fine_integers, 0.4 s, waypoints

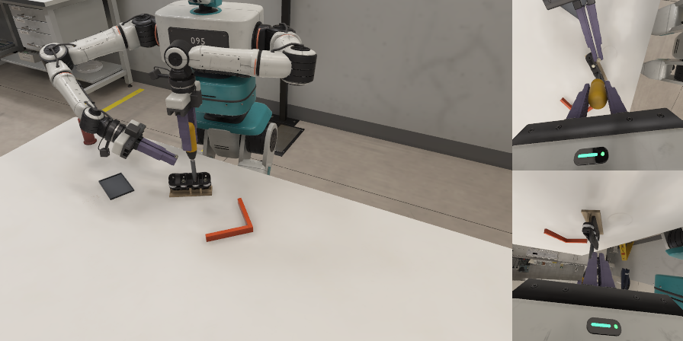R 406 1 109, -14 88 -46, -99 -16 0, 4. L 411 72 185, 1 0 -100, -100 -6 -1, 36. Base. Camera 1291 561 799, -77 -25 -59, -30 95 -2
40576,140,10859,-16968,14491,10340,368,41138,7167,18484,-22783,21542,-102,3563,0,0,0

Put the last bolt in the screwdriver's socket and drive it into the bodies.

40526,3012,8934,-15782,14848,10081,0,41151,7185,17530,-22805,21579,-90,0,0,-1,1
